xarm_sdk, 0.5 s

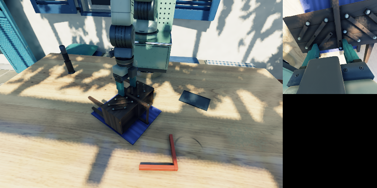R 368 -60 130, 0 1 -100, 88 -48 0, 67. Camera 816 61 502, -74 -9 -66, -14 99 1
arm.set_servo_cartesian([367.8, -59.7, 130.2, -179.8, -0.2, 61.4])
arm.set_gripper_position(604)

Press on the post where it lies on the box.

arm.set_servo_cartesian([367.9, -59.7, 130.1, -180.0, -0.3, 60.8])
arm.set_gripper_position(517)
